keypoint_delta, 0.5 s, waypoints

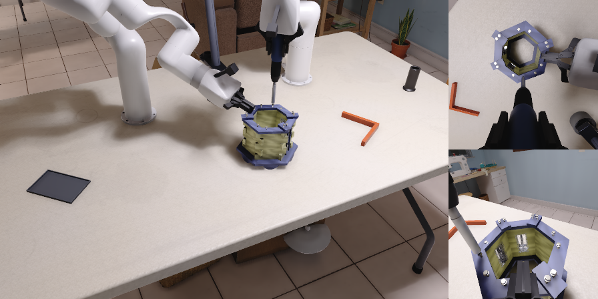R 67 656 1053, 83 36 -42, -49 11 -87, 0. L 149 480 1082, 0 100 1, -95 0 32, 34. Camera 1572, 0 62 79, 100 0 0

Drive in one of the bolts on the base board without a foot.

R499505501500505504496506497 L500503499532499489468499510
